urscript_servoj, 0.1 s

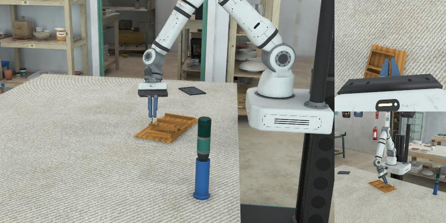R joints -12 39 110 49 39 -119, 541 213 844, -6 48 -88, 100 2 -6, 6. Torso joints 480. Base. Camera 301 1738 1335, 11 -95 -30, -99 -12 1
servoj([-0.2119, 0.6800, 1.9197, 0.8599, 0.6837, -2.0783])
rq_move(241)
set_torso([0.480])
set_base([0.000, 0.000, 0.0000])

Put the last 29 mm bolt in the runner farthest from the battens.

servoj([-0.2312, 0.7122, 1.9035, 0.9542, 0.6840, -2.1699])
rq_move(255)
set_base([0.000, 0.000, 0.0003])
